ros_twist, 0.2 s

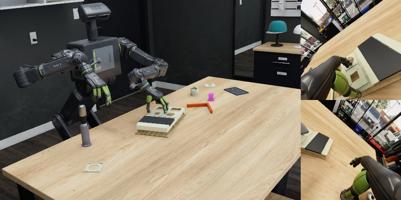R 433 -341 203, 0 0 -100, 100 0 0, 87, tips 15 -4 125, 24 98 126, 6 97 125, -10 41 66, -21 39 59. L 515 -25 63, 5 3 -100, -93 -36 -6, 83, tips 15 2 125, 24 -96 126, 6 -96 125, -10 -40 64, -22 -39 58. Base. Camera 1663 -1383 731, -62 71 -32, 76 64 -6

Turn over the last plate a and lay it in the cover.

right_twist: {linear: {x: 0.000, y: 0.000, z: 0.000}, angular: {x: 0.00, y: 0.00, z: 0.00}}
right_gripper: {position: 0.086}
right_thumb: {thumb_x: 0.000, thumb_y: 0.000, thumb_z: 0.000}
right_index: {index_x: 0.000, index_y: 0.000, index_z: 0.000}
right_middle: {middle_x: 0.000, middle_y: 0.000, middle_z: 0.000}
right_ring: {ring_x: 0.000, ring_y: 0.000, ring_z: 0.000}
right_little: {little_x: 0.000, little_y: 0.000, little_z: 0.000}
left_twist: {linear: {x: -0.001, y: 0.000, z: 0.081}, angular: {x: 0.00, y: 0.00, z: 0.00}}
left_gripper: {position: 0.086}
left_thumb: {thumb_x: 0.000, thumb_y: 0.000, thumb_z: 0.000}
left_index: {index_x: 0.000, index_y: 0.000, index_z: 0.000}
left_middle: {middle_x: 0.000, middle_y: 0.000, middle_z: 0.000}
left_ring: {ring_x: 0.000, ring_y: 0.000, ring_z: 0.005}
left_little: {little_x: 0.001, little_y: 0.000, little_z: 0.006}
cmd_vel: {linear: {x: 0.000, y: 0.000}, angular: {z: 0.00}}
